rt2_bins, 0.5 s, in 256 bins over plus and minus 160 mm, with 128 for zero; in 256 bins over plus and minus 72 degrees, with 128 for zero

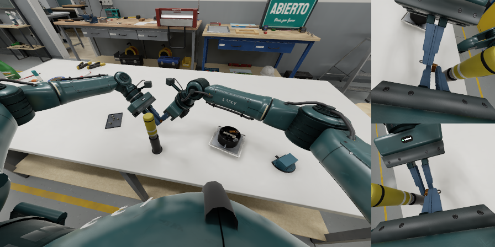R 501 179 137, 7 65 -76, 97 -21 -10, 0. L 488 204 121, -21 -69 -69, -97 21 9, 12. Base. Camera 109 15 518, 69 13 -71, 18 -98 0

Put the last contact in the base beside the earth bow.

0 128 128 128 128 128 128 255 131 134 134 128 128 128 216 128 128 128
